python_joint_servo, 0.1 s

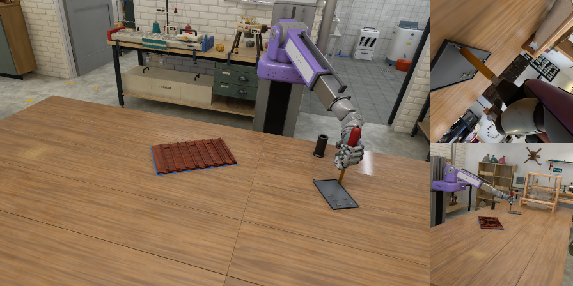R joints -33 69 113 -98 -41 15, 726 243 121, 71 -70 -10, 68 71 -18, 0, tips 36 64 103, 19 32 73, 5 29 74, -8 26 68, -20 28 66. Torso joints 655. Base. Camera 1623 39 663, -83 -20 -52, -27 96 5
arm.servo_j([-0.582, 1.197, 0.113, -1.711, -0.707, 0.263])
arm.gripper.move(0.000)
arm.move_thumb(0.036, 0.064, 0.103)
arm.move_index(0.019, 0.032, 0.073)
arm.move_middle(0.005, 0.029, 0.074)
arm.move_ring(-0.008, 0.026, 0.068)
arm.move_little(-0.020, 0.028, 0.066)
torso.move(0.655)
base.move(0.000, 0.000, 0.000)

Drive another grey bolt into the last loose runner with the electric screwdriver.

arm.servo_j([-0.584, 1.193, 0.105, -1.704, -0.709, 0.263])
arm.move_thumb(0.034, 0.066, 0.102)
arm.move_index(0.020, 0.031, 0.070)
arm.move_ring(-0.008, 0.025, 0.067)
arm.move_little(-0.017, 0.030, 0.053)
